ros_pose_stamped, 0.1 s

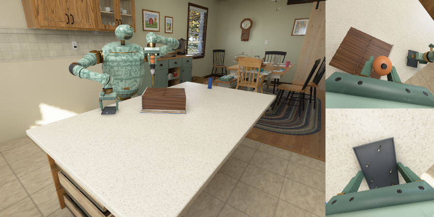R 576 -198 780, 0 0 -100, -23 -97 0, 96. L 548 139 1081, 51 -12 -85, -22 -97 0, 35. Base. Camera 1854 -268 1240, -88 33 -35, 35 94 0
right_pose: {position: {x: 0.5761, y: -0.1980, z: 0.7803}, orientation: {x: 0.993, y: -0.118, z: 0.001, w: 0.002}}
right_gripper: {position: 0.0957}
left_pose: {position: {x: 0.5485, y: 0.1393, z: 1.0806}, orientation: {x: 0.956, y: -0.108, z: 0.270, w: 0.030}}
left_gripper: {position: 0.0350}
base: {forward: 0.0000, left: 0.0000, turn_left: 0.000}

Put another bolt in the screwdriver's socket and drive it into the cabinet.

right_pose: {position: {x: 0.5750, y: -0.1980, z: 0.7776}, orientation: {x: 0.992, y: -0.125, z: 0.002, w: 0.002}}
right_gripper: {position: 0.0795}
left_pose: {position: {x: 0.5474, y: 0.1395, z: 1.0820}, orientation: {x: 0.956, y: -0.108, z: 0.271, w: 0.030}}
left_gripper: {position: 0.0000}
base: {forward: 0.0000, left: -0.0001, turn_left: 0.000}
